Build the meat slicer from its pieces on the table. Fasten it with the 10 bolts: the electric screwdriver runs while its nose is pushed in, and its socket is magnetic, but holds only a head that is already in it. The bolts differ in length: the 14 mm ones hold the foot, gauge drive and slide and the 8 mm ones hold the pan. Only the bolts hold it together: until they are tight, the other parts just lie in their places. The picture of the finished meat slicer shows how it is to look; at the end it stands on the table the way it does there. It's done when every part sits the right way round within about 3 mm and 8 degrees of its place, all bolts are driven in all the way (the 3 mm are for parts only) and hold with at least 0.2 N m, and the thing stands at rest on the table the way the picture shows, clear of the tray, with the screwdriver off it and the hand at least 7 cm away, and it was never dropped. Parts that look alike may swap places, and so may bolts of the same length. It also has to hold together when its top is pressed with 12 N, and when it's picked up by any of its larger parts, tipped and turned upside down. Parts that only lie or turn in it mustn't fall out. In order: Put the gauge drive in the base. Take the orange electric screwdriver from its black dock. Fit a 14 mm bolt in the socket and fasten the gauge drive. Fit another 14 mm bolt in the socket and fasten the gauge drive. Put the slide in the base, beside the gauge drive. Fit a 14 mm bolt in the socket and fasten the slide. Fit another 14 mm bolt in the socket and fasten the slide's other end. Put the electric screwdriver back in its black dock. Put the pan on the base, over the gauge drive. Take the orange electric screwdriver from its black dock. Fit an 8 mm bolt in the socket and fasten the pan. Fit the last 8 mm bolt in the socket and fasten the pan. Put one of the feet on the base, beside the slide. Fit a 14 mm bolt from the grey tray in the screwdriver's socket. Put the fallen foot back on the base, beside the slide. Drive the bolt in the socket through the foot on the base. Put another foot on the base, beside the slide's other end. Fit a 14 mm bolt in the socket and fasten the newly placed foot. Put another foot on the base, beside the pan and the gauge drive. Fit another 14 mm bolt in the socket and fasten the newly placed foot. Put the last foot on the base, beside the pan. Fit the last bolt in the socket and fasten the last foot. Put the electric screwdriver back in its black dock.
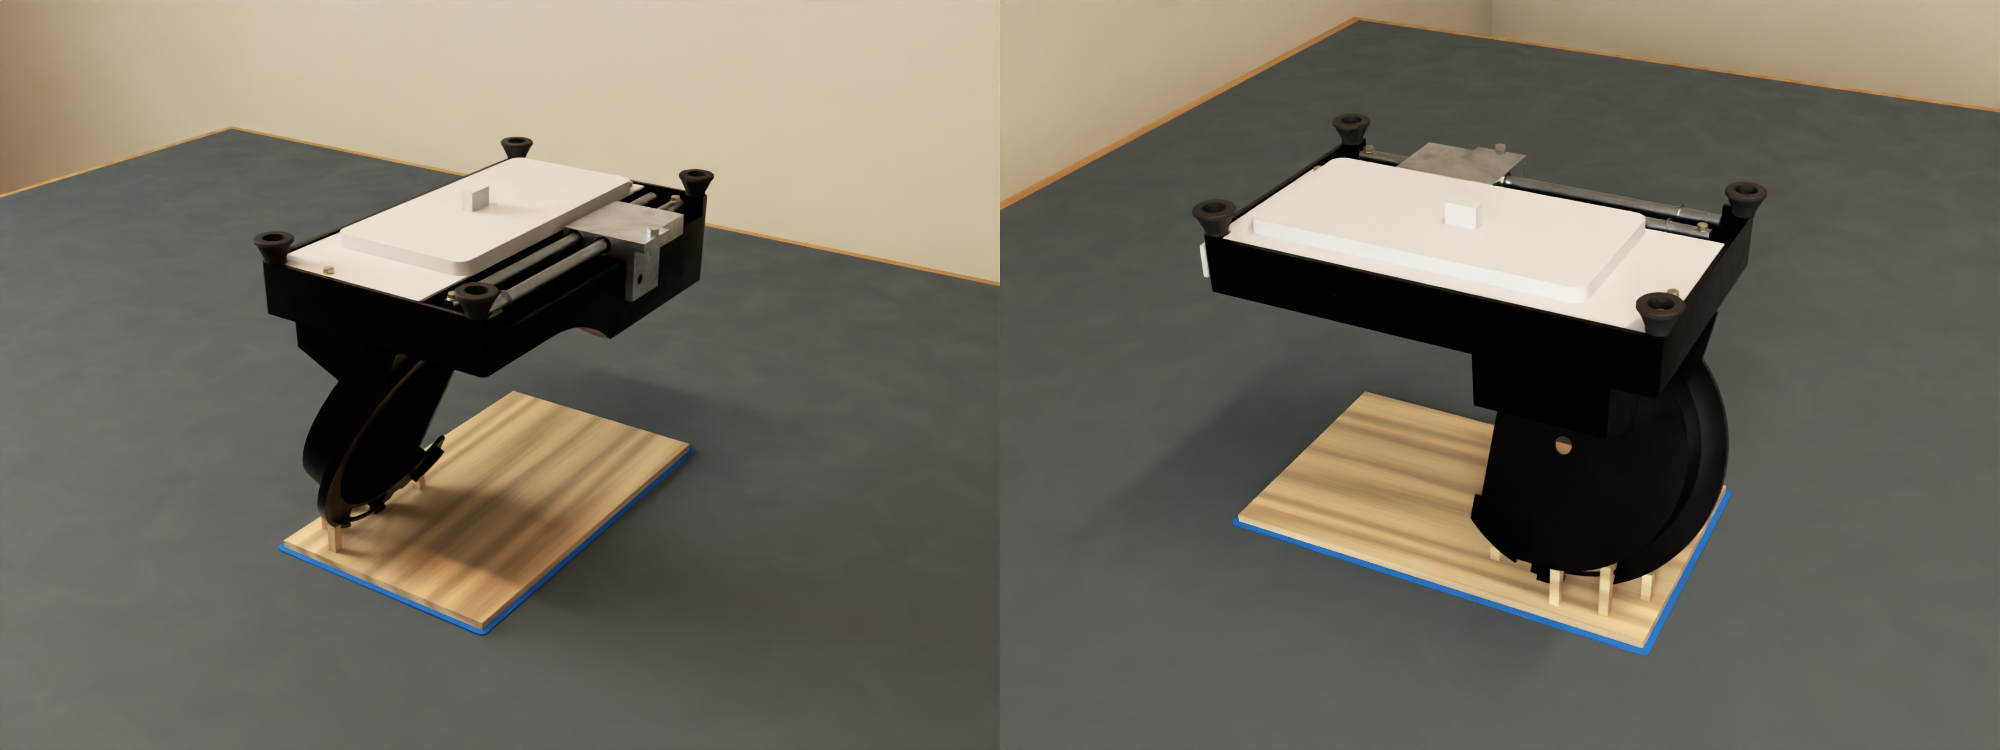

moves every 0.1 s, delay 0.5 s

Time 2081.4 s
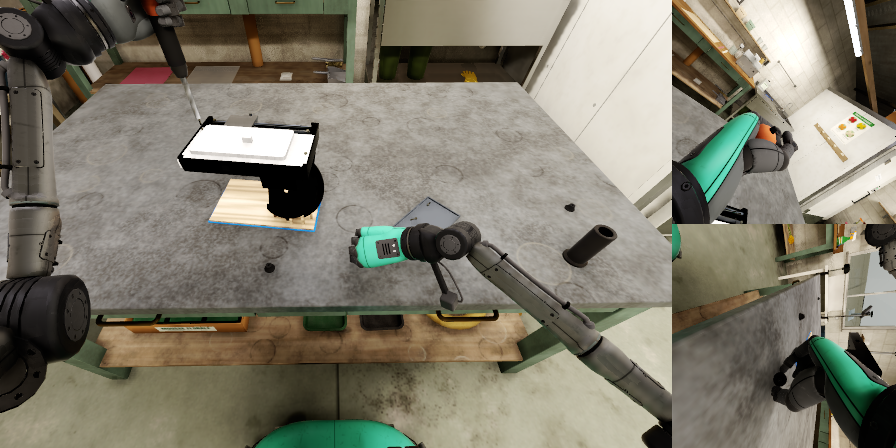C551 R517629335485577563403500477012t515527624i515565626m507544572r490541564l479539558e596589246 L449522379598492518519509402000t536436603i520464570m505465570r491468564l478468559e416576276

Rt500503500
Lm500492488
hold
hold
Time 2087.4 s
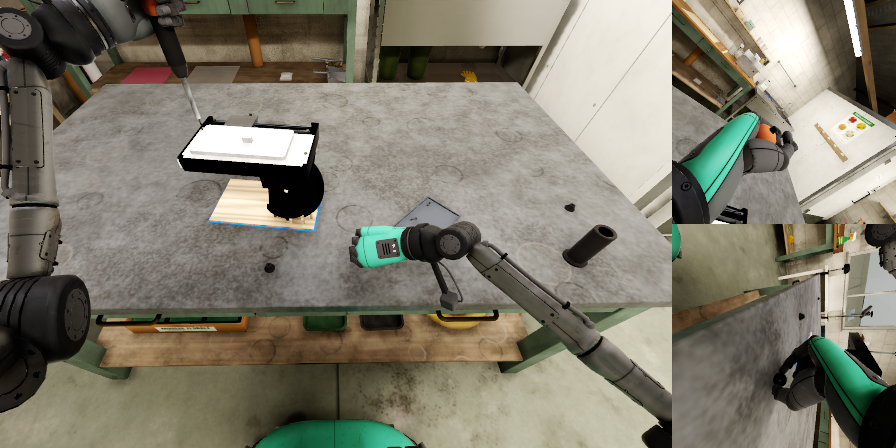C551 R517628335485577563403500477009t515529624i515563625m507544571r490541563l479540557e596589246 L449522379598492518519509402000t536436603i520464570m506465570r491468564l478468559e416576276

R498497507467500492500
R498499507466500492500
R499500506468500492500
R499501505472500492500i500499500
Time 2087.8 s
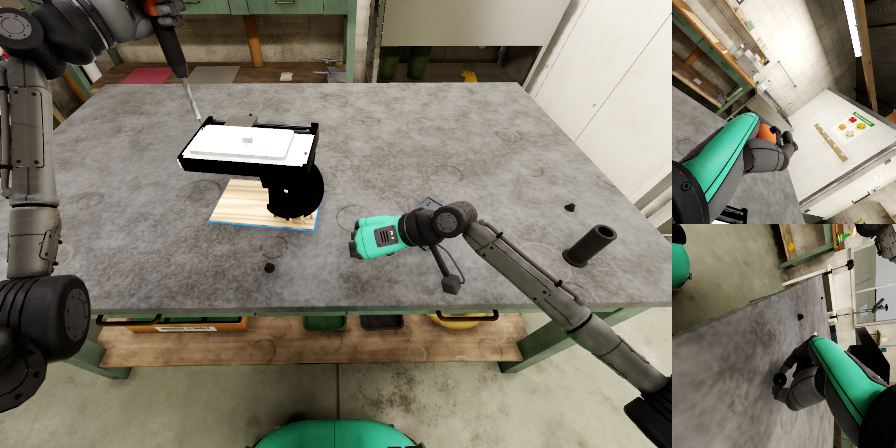C551 R517627335489588547403500477009t515529624i515563625m507544571r490541563l479540557e593588254 L449522379598492518519509402000t536436603i520464570m506465570r491468564l478468559e416576276

R499503505476500493500 Lm499492488
R501499497509500503500
R502497495
hold
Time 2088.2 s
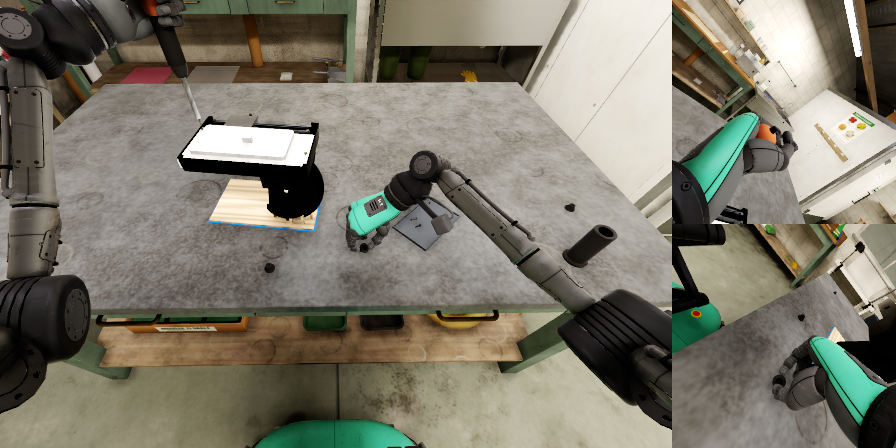C551 R516626337499600500403499477008t515530624i515562625m507544571r490541563l479540557e579581274 L449522379598492518519509402000t536436603i520464570m506465570r491468564l478468559e416576276

Li501490486r501487490
hold
Lm500492488
Lr500487491
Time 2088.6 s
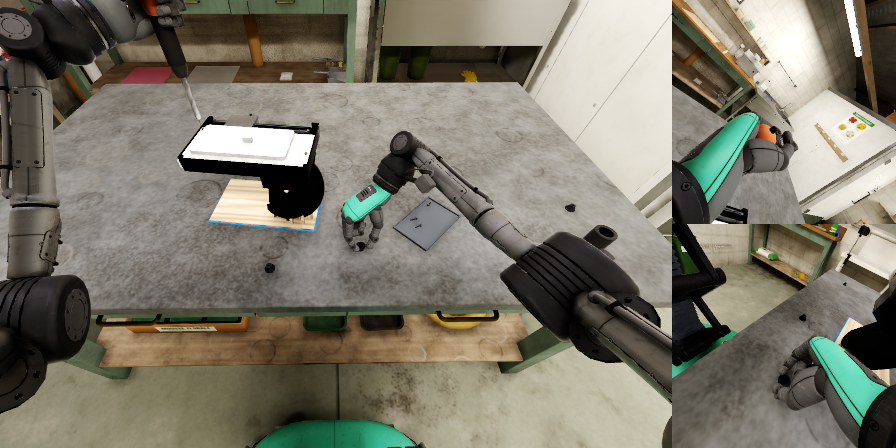C551 R516627337505597475403499476007t515531624i516561625m507544571r490541563l479540557e569575282 L449523379598492518519508402000t536436603i520464570m505465570r491468564l478468559e417575276

hold
hold
hold
hold
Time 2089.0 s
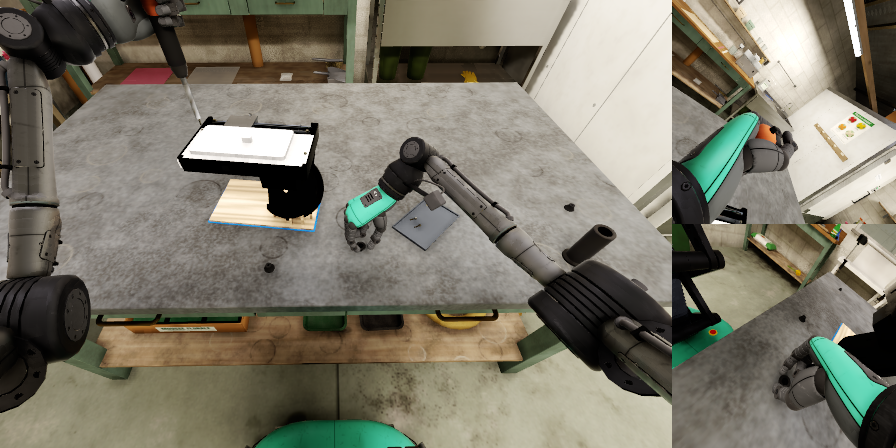C551 R516626337503599485403499476007t515531624i516561625m507544571r490541563l479540557e574579278 L449522379598492518519508402000t536436603i520464570m505465570r491468563l478468559e416576276

Li502491485m501492487
hold
hold
hold
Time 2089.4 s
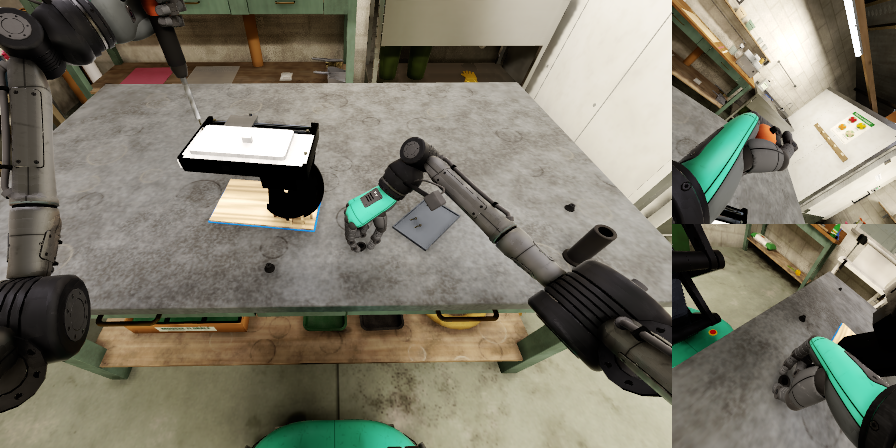C551 R516626337502599485403499476007t515531624i516561625m507544571r490541563l479540557e574579278 L449522379598492518519509402000t536436603i520464570m505465570r491468564l478468559e416575276

hold
hold
Rt500499500i500501500
Rt500495501i500505501m500500501r500500501l500500501 Lm500492488
Rt500492501i500509501m500500502r500500502l500500502 Lr499487491
Rt500492500i499509500l500499502
Rt500495500m500500502r500500502
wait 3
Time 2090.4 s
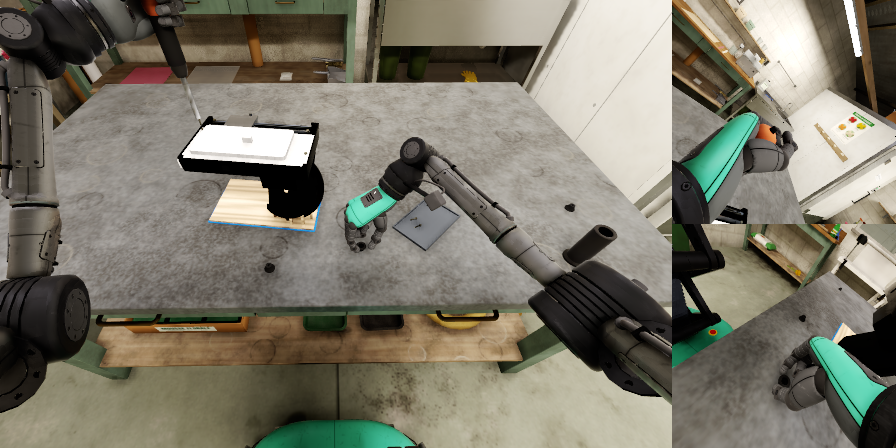C551 R516626337502599486403499476011t515528624i516564625m507544572r490541564l478540558e574579279 L449522379598492518519509402000t536436603i520464570m506465570r491468564l478468559e416576276

R500493499 Lm499492487
R500482499
R499475500
R499473500
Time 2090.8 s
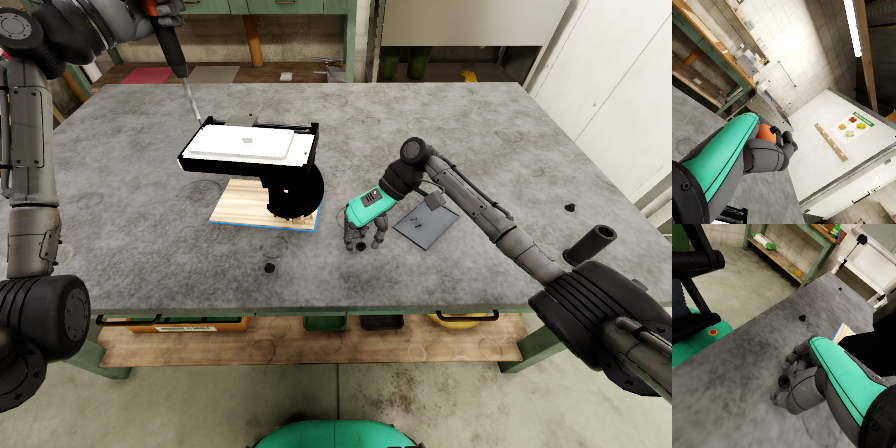C551 R516626337502599486403499476021t515522624i515572625m507544574r490541566l478539559e574579279 L449522379598492518519509402000t536436603i520464570m506465570r491468564l478468559e416576276

R500480500
R500491500 Lr500487491
Lm500492488
hold
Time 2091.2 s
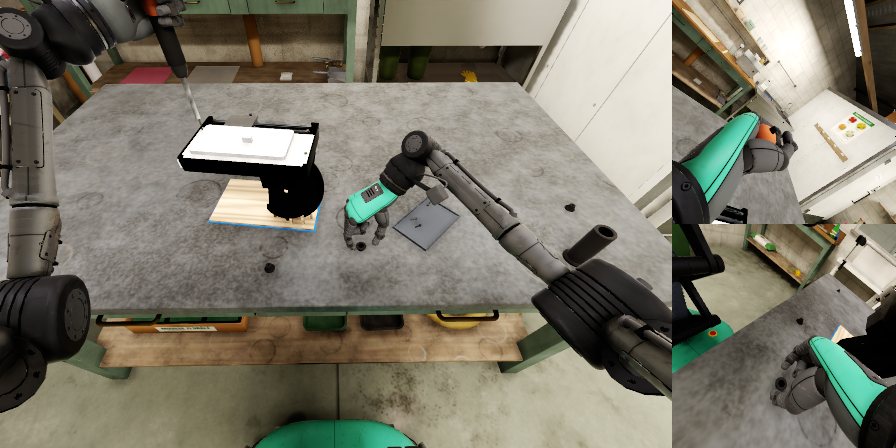C551 R516622337502599486403499476021t515522624i515572625m507544574r490541566l478539559e575578279 L449522379598492518519509402000t536436603i520464570m505465570r491468564l478468559e416576276

hold
hold
hold
hold
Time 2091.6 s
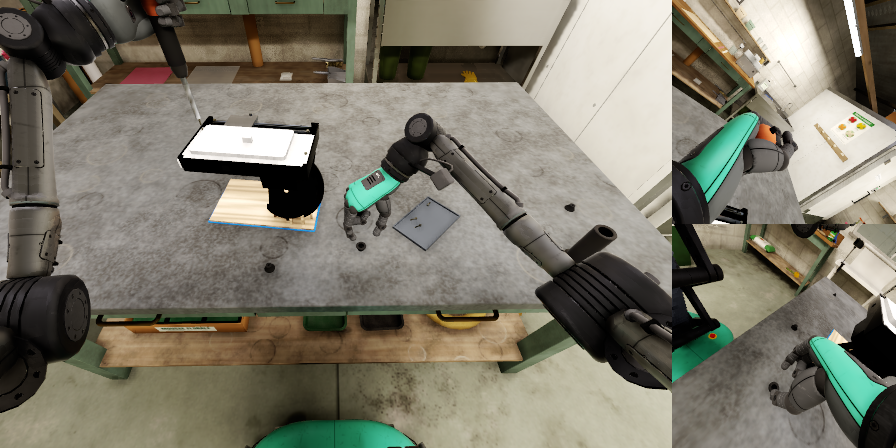C551 R516615337502599486403499476021t515522624i515572625m507544574r490541566l478539559e576576280 L449522379598492518519509402000t536436603i520464570m505465570r491468564l478468559e416576276

Lm501492487
hold
hold
hold
hold
hold
hold
hold
Lm500492488
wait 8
Lm499492487
hold
hold
hold
hold
hold
Lm500492488
hold
hold
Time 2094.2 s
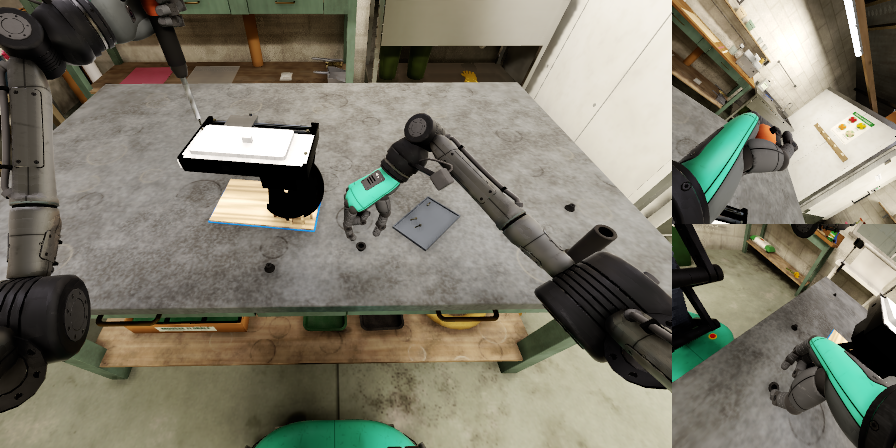C551 R516615337502599486403499476021t515522624i515572625m507544574r490541566l478539559e575576280 L449522379598492518519509402000t536436603i520464570m505465570r491468564l478468559e416576276

Lr501487492
hold
hold
Lr500487491
Lm501492487
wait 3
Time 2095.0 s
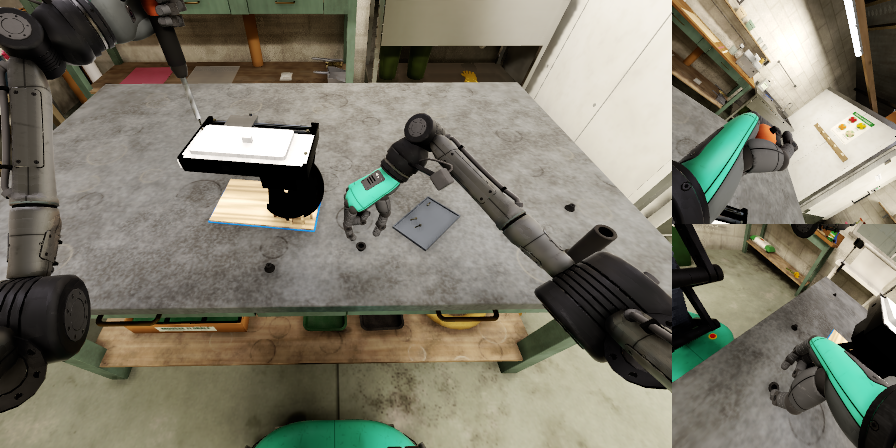C551 R516615337502599486403499476021t515522624i515572625m507544574r490541566l478539559e575576280 L449522379598492518519509402000t536436603i520464570m505465570r491468564l478468559e416576276

hold
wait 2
Lm500492487
hold
hold
